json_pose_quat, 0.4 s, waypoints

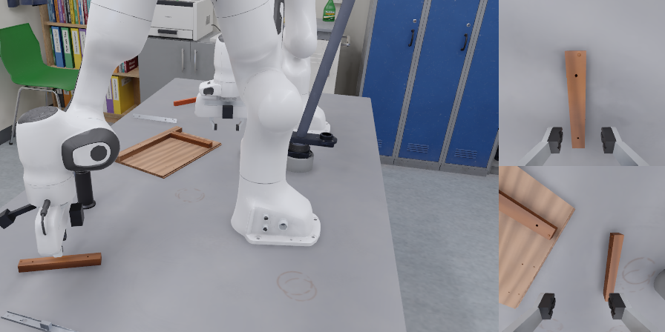R 235 0 107, 0 0 -100, -97 -26 0, 60. L 439 627 55, -1 1 -100, 40 -92 -1, 43. Camera -71 1325 632, 15 -89 -44, -98 -19 5
{"right": {"position": [0.235, 0.000, 0.107], "rotation": [0.002, -0.794, 0.608, -0.001], "gripper": 0.060}, "left": {"position": [0.439, 0.627, 0.055], "rotation": [0.006, -0.979, -0.202, 0.006], "gripper": 0.043}}

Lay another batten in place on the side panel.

{"left": {"position": [0.438, 0.635, 0.017], "rotation": [0.009, -0.979, -0.202, 0.006]}}
